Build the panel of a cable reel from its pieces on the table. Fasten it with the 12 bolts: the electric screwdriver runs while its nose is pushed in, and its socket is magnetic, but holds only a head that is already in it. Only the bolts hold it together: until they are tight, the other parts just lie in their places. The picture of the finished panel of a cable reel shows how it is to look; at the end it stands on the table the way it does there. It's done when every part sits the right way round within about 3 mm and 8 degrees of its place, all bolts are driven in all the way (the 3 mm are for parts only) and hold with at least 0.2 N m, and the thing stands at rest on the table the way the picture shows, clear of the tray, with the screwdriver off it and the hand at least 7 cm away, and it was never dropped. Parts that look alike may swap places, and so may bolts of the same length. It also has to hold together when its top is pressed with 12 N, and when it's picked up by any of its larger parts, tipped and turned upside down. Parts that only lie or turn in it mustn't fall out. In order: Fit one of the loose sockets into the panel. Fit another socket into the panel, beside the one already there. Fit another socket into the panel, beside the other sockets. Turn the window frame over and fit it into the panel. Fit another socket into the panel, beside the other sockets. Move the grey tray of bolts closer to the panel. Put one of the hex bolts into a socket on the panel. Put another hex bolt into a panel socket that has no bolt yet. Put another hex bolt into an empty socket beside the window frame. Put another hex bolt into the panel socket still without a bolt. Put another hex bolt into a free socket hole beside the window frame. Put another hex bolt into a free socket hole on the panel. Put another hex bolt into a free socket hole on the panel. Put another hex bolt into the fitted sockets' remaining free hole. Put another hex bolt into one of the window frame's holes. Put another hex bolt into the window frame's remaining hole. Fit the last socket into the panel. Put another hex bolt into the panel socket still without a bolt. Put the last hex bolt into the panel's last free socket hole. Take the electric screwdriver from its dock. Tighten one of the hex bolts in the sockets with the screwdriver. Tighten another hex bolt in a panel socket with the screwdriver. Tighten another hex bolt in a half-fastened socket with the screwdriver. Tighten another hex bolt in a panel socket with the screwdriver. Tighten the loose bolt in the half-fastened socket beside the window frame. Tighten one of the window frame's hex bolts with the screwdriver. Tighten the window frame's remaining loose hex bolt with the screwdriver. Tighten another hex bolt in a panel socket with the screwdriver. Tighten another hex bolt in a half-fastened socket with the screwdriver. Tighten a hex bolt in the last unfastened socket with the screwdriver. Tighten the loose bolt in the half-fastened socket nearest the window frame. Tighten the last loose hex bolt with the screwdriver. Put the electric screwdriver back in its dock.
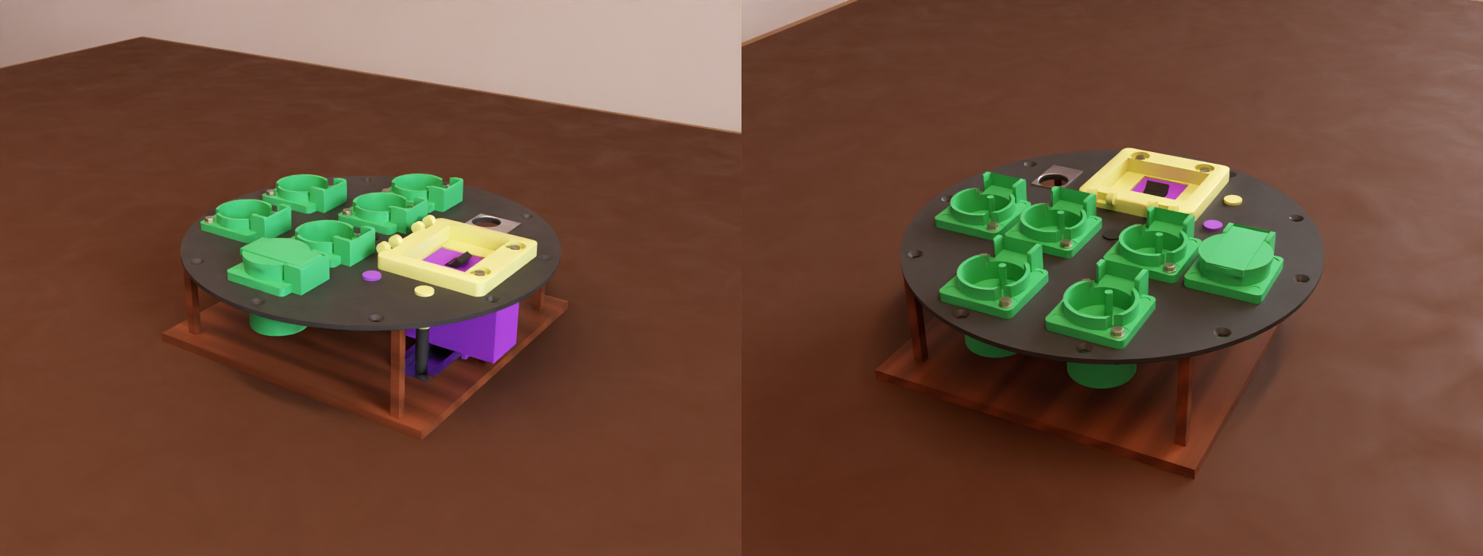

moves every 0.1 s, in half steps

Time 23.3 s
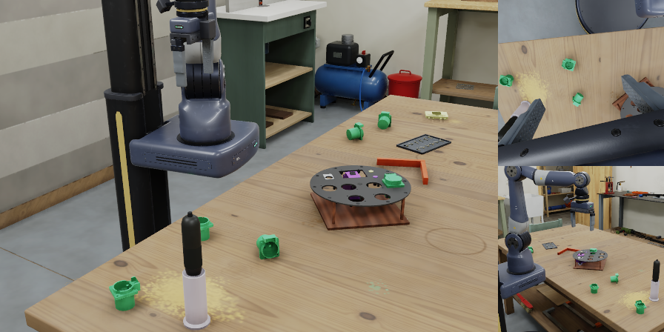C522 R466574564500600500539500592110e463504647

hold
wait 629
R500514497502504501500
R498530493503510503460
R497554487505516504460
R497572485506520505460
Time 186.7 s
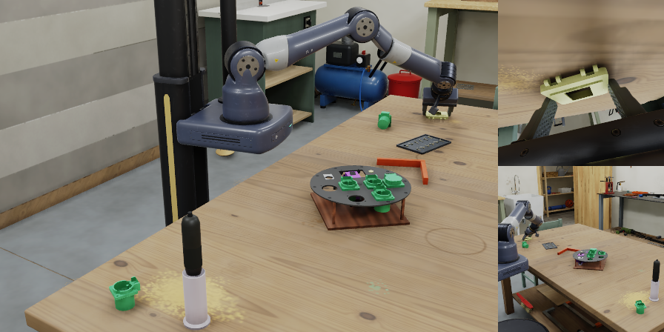C522 R658658763515574565402500522072e577571713

hold
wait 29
R496492499
R496474499
R493450496497500503500
R483432489494502508500
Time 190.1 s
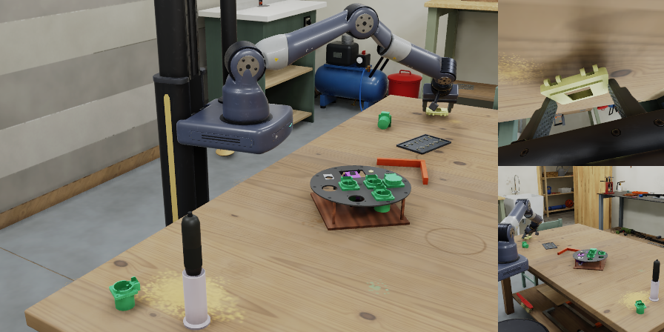C522 R658653763514575565402499522072e576567713

R471424478488504511500
R453432466482506519500
R438446456474508528500
R430466446469510531500
R424482441464512533500
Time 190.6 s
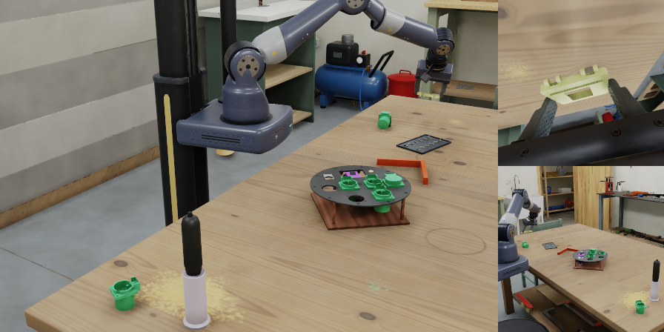C522 R645638753502588548406486530072e568549712

R419492437464512533500
R419498437463514532500
R421500439460514532500
R420498440459514530500
R421498441460514529500
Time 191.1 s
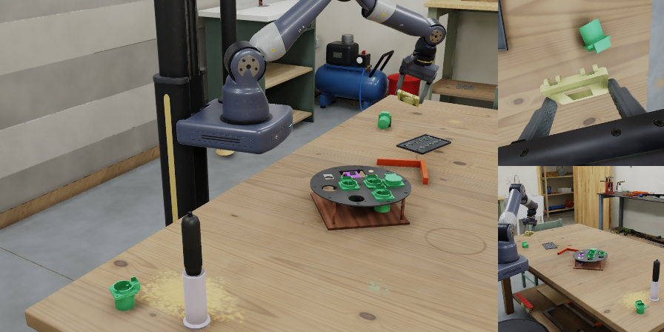C522 R624636737480597516417474550072e562540713

R421500439460514526500
R419500437458514525500
R418500436455514525500
R419498437457514524500
R420502440457512524500
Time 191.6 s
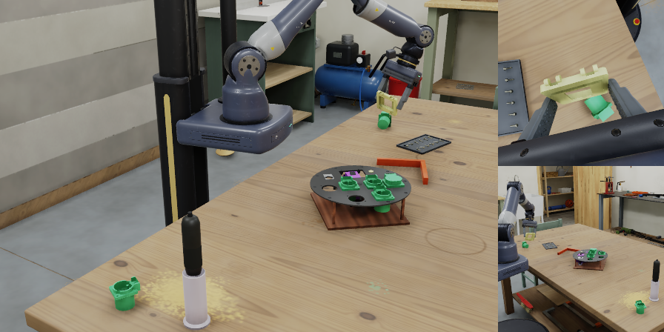C522 R603636720458589484431481570072e559536714

R421510441456512521500
R426522445456510518500
R433538449460508516500
R448550462471506512500
R467554474482504509500
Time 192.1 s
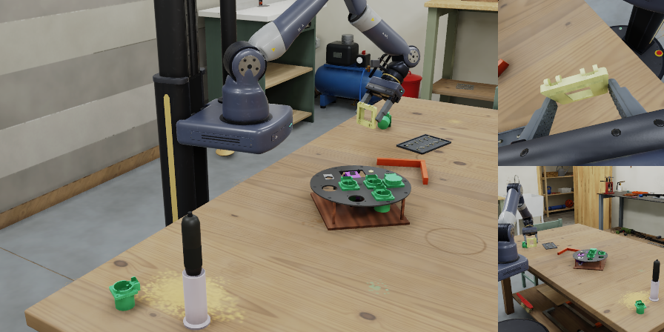C522 R585644707443571459439497579072e562541717

R482550487490502502500
R494540495
R496526499500500500500
hold
hold
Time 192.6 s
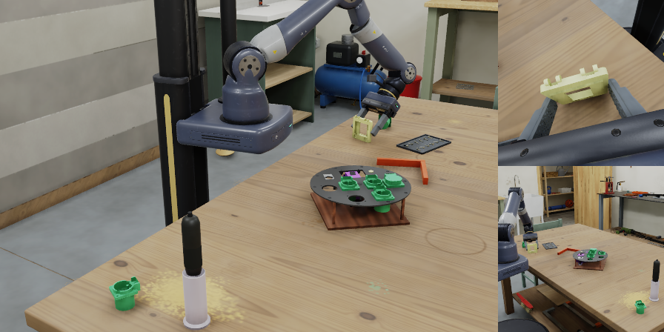C522 R583653705442568456440500580072e566547718

R500500500
hold
hold
hold
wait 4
R498500499501500498514
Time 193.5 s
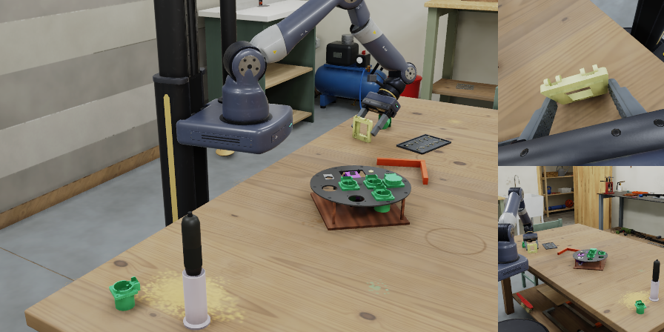C522 R583653705441568456440500580072e566547718

R498500499501500498513
hold
hold
hold
hold
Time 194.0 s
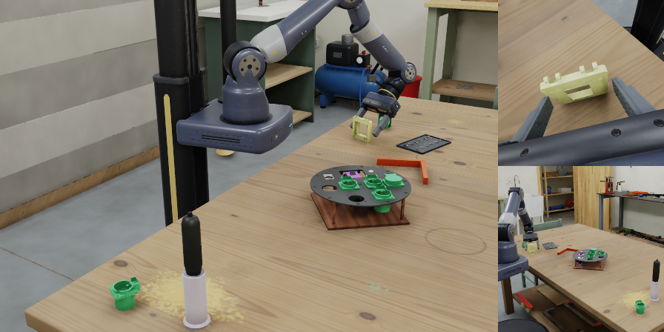C522 R583653705442569456440500580085e566547718

hold
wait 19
R498496499
R498482499
R497462500
R496438499498494493500
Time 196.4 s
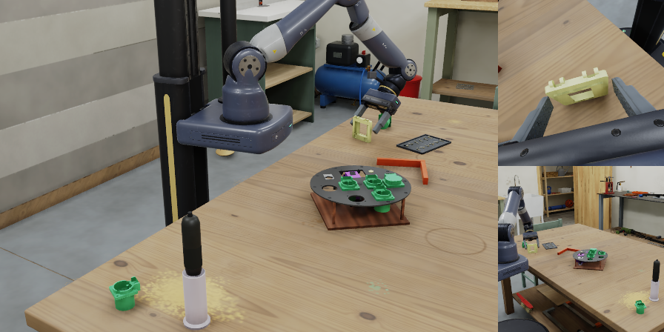C522 R583650705442569456440500580085e564544717

R496420499497488485500
R497420497497480469500
R497432497497472453500
R497448497501466446500
R497468497508464444500
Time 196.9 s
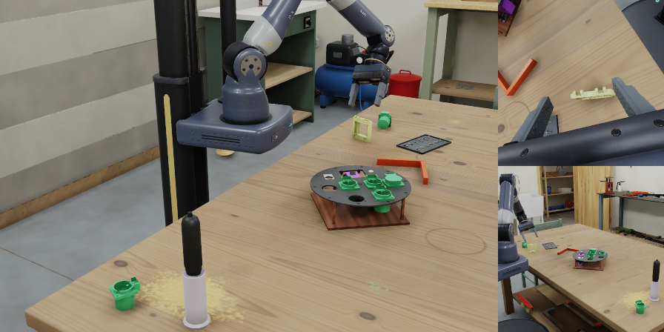C522 R582631704477581446428523566085e541521717

R498486496517466446500
R497496497523468448500
R498504499531472450500
R497510497540476453500
R497512497545484462500
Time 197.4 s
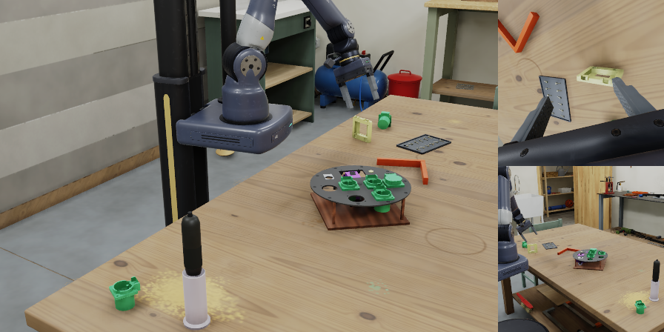C522 R582631704533589469429545554085e518508708

R497512497547490469500
R498512499543496476500
R497512500540498484500
R497510500536500488500
R498512499536502491500
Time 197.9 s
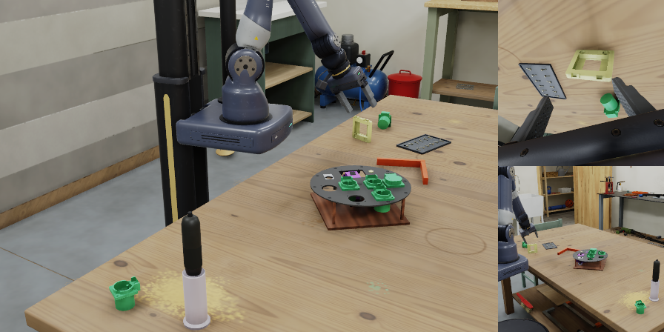C522 R581635704551586505435535567085e516507700

R498516499542504494500
R498520499548504496500
R498520499548506496500
R498522499542506496500
R498526499531504497500
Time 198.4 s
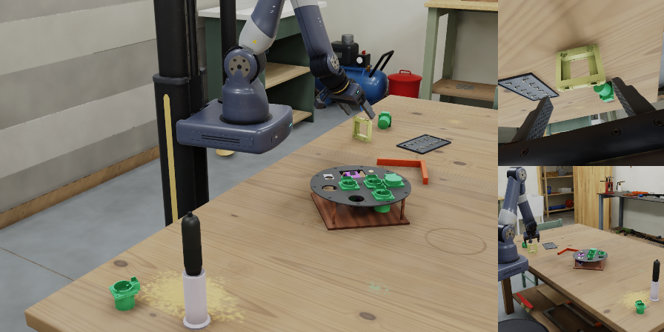C522 R581640704556575536439507579085e530514687

R500528497520502498500
R498518499
R498506499503500500500
hold
hold
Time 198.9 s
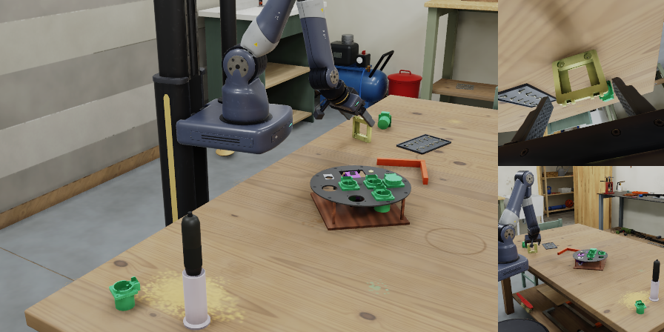C522 R581644703557571542440500580085e538519682

hold
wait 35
R498506499
R497518500
R499528502
R500532500
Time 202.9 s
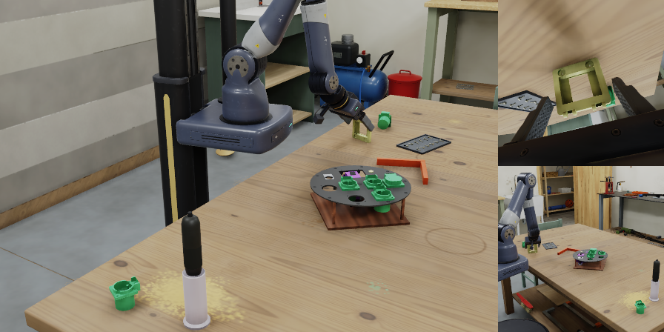C522 R581649704556571543440500580085e542522680

R498530499
R498524499
R500514500
R500506500
R498500499500500500460
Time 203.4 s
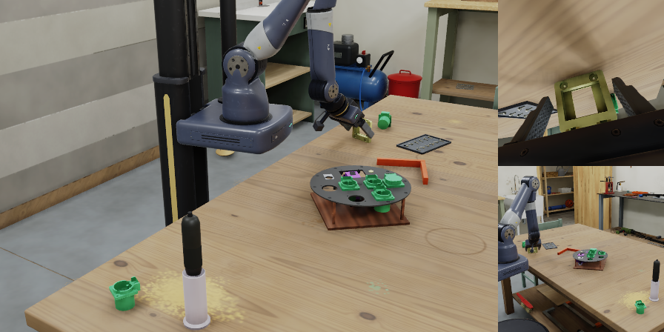C522 R581653704557571543440500580085e548527678

R498498499500500500460
R498498499500500500460
R497500500500500500460
R498500499500500500490
R499500502500500500490
R499500502500500500490
hold
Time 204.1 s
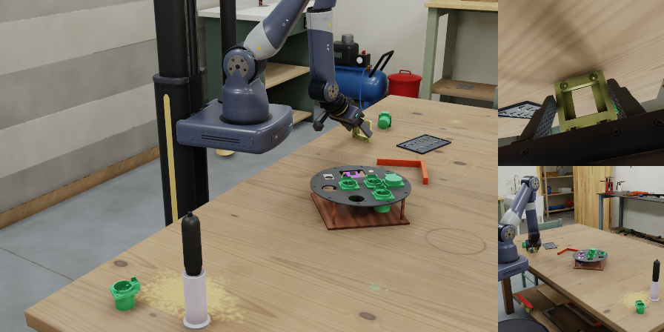C522 R581653704557571542440500580072e548527678

hold
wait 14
R498492493496502502500
R494480482490508505500
R490470463481516510500
R483470436470528517500
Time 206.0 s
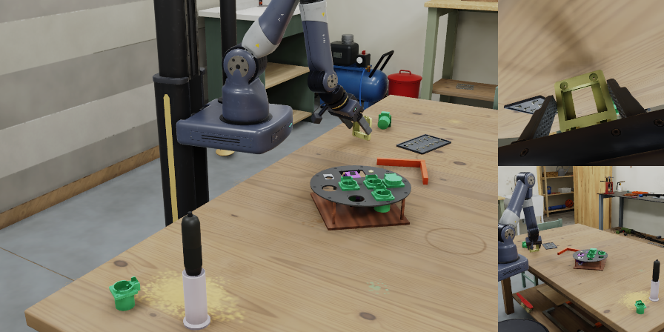C522 R579649698556578530447505585072e541521682

R482474419465538523500
R483482418468542525500
R484486426475538523500
R486488436480534520500
R488490443485532518500
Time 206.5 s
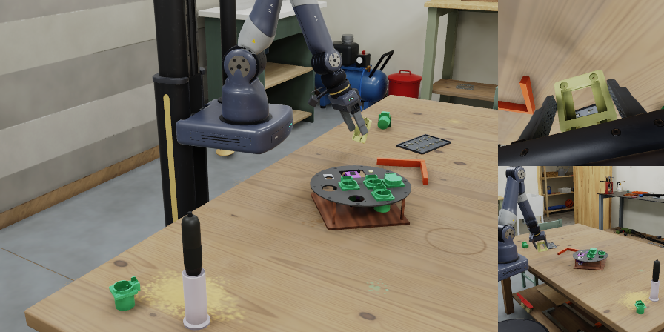C522 R575645678542591493475519595072e526511689

R490490444487532518500
R488490446490534518500
R488492446495536519500
R485492440496542520500
R484490432498550524500
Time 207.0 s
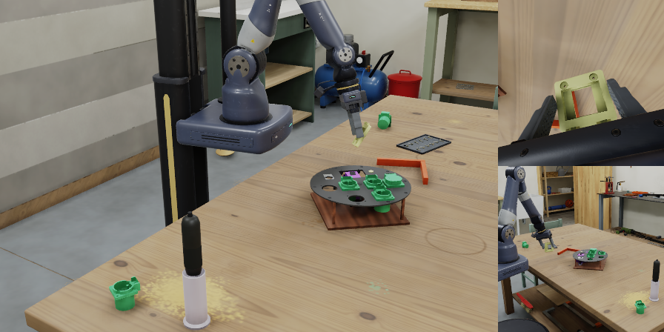C522 R571643663519595476506523597072e525511689

R482488428501554527500
R482488425505560528500
R482488425511562527500
R484490426515562526500
R482490428519560521500
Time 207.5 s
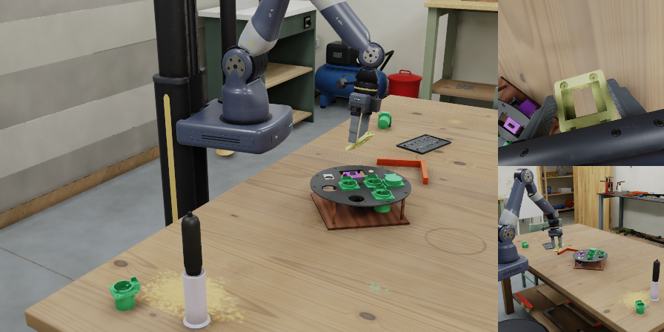C522 R567640643482597486552522582072e530515678

R481490429523560519500
R481490429526560519500
R484492429530558517500
R484492429534556513500
R484490426539554509500
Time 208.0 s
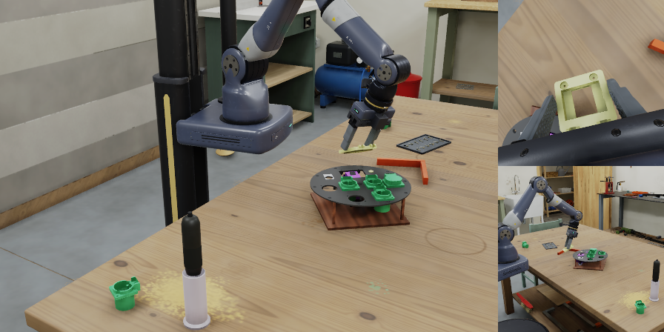C522 R563637624471592527587513548072e535527657

R482490428542550506500
R481492424546546502500
R480494428544540498500
R481498439537530497500
R486502454528520495500
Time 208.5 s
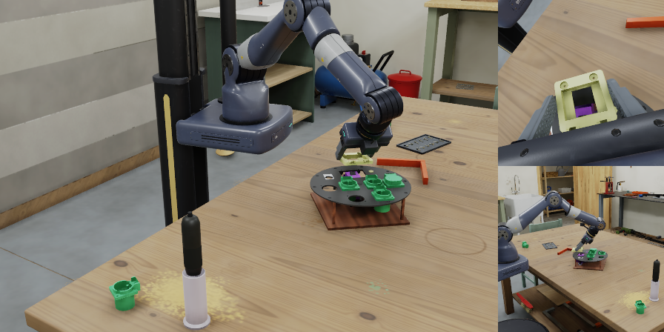C522 R559635605488573568599501516072e530549631

R493508468519512495500
R496508483511506496500
R497504495
hold
hold
hold
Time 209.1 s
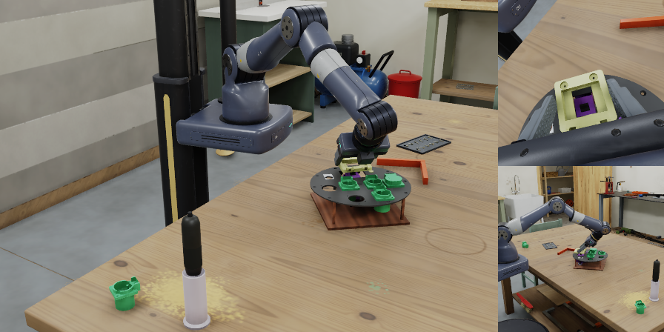C522 R558637601493568573599498512072e528557625

hold
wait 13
R499502502501500498500
R499506502504502495500
R498508499
R497508500
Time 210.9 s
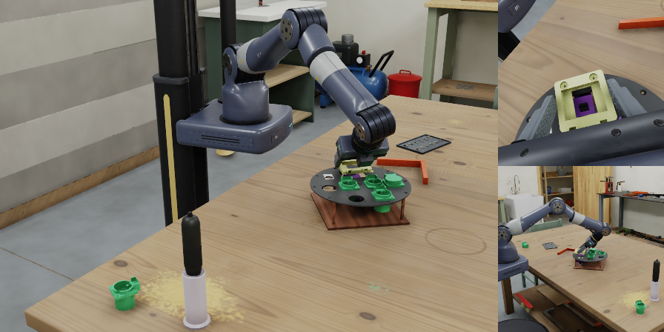C522 R558638601495567574599496511072e528558624

R499508502
R499508502
R499506502
R499504502
R497502500
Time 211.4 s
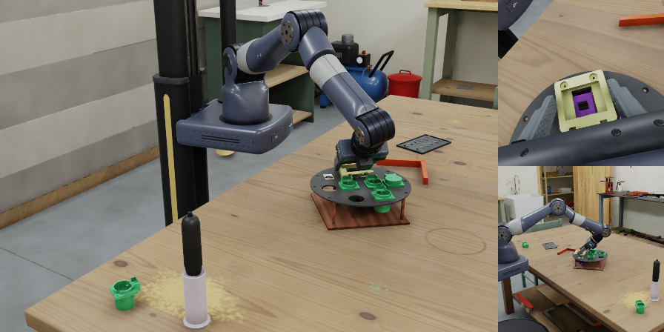C522 R558640601495567574599496511072e528560623

R497502497
R497500497
R496500499499500502500
R497500500496500502500
R499500502496500502500
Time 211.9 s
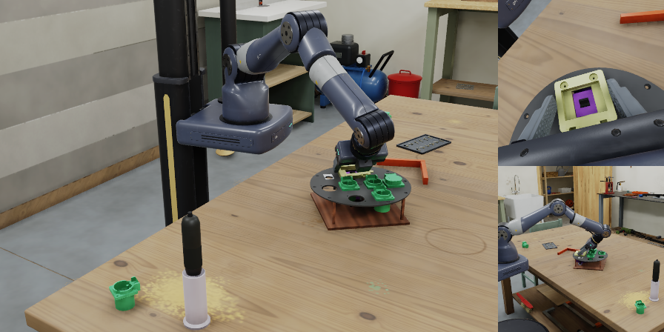C522 R557641600494567574599496511072e528560623

R499500502495500503500
R500500503
R500500503497500503500
R500500506497500503500
hold
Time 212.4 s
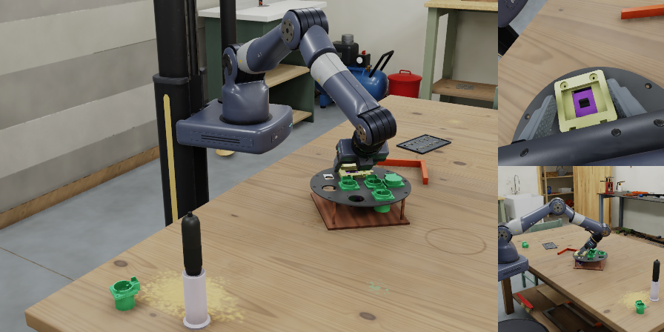C522 R557641601492570571599500511072e528558624

R500500503497500500500
R502502501
hold
R500504500
hold
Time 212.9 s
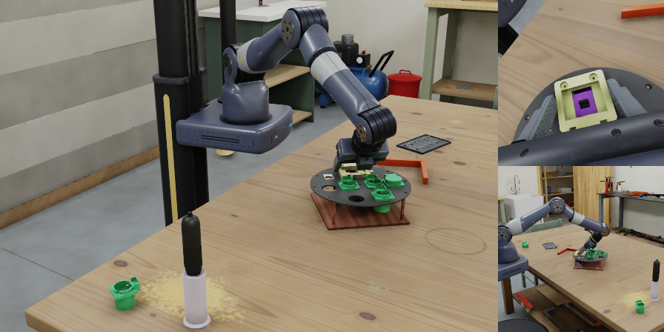C522 R557641601492570571599500511072e528558624

hold
hold
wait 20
R502494501
R500480503
R500460503498500499500
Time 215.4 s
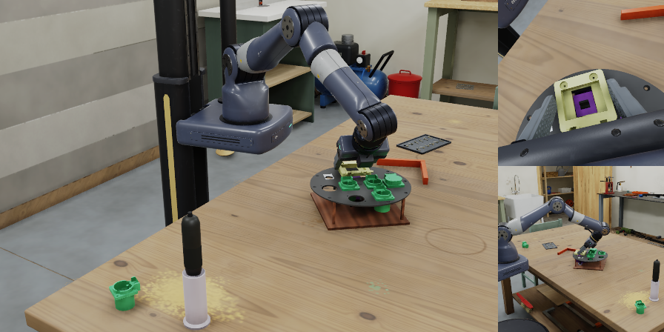C522 R558638601492570571599500511072e528557625

R499446502494498498500
R497444500493498496500
R497448503493500496500
R497456503493500496500
R499466502493500496500
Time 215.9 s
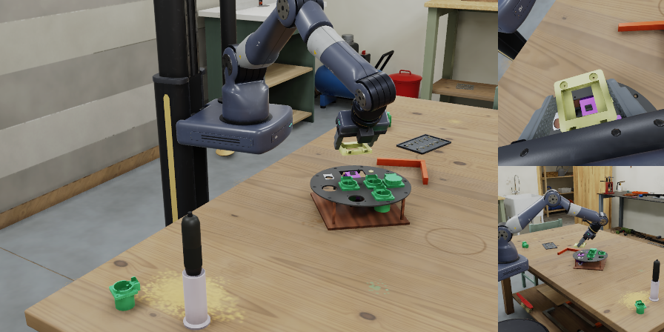C522 R557625601494575565599498512072e526546630

R499480502
hold
hold
R499498502
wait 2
B500498500
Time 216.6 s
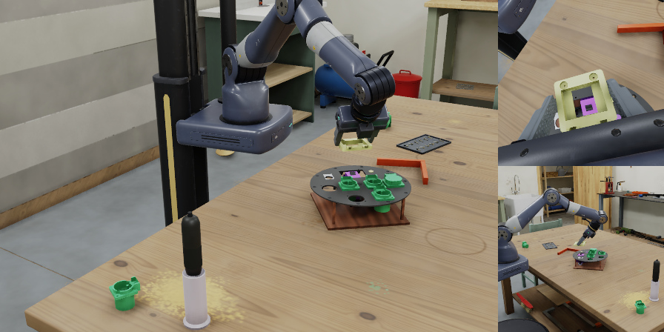C522 R557624601494576565599497512072e525544631

B501497500
hold
hold
hold
hold
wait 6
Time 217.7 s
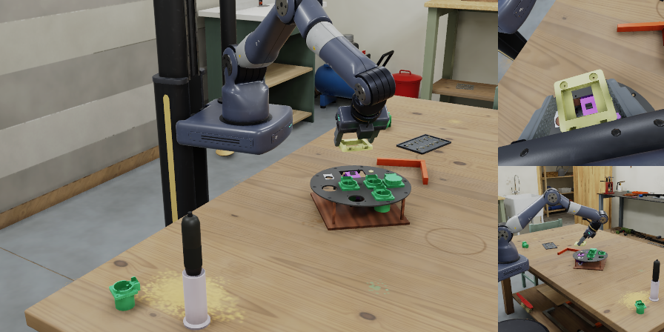C522 R557624600494576565599497512072e525544631

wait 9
R499500502
R499512502504500498500
R500530500508500499500
R502544501511500499500
R502548501513502498500
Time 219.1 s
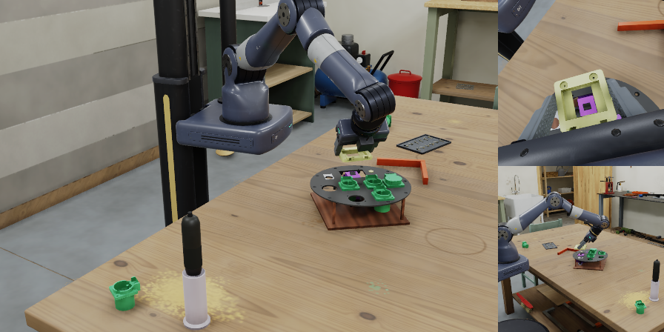C522 R558631600495571570599496512072e526550627

R500540503510502498500
R499530502
R499518502
R499504502500500500500
hold
hold
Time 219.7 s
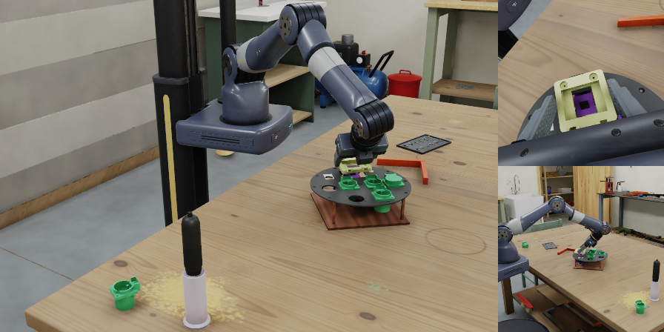C522 R558637600496569572599495511072e527555624

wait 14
R499502502
R500506500
R500508500
R499508502
R499508502
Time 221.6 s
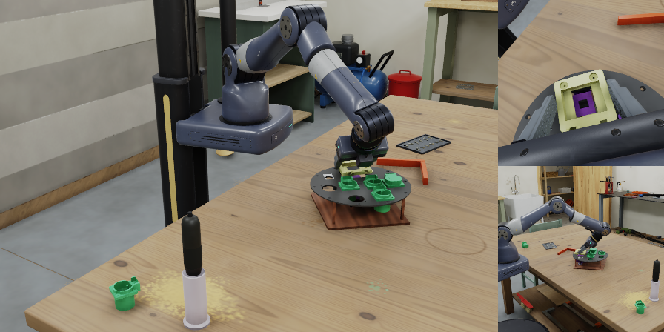C522 R558639600496569572599495511072e527557624

R499506502
R499506502
R499506502
R498504499
R497500497
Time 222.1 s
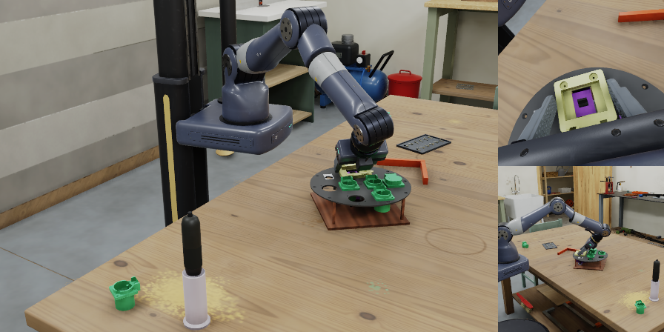C522 R558641600496569572599495511072e527558623

R496500499499500502500
R496500499
R497500500497500503500
R497500500496500502500
R499500502496498502500
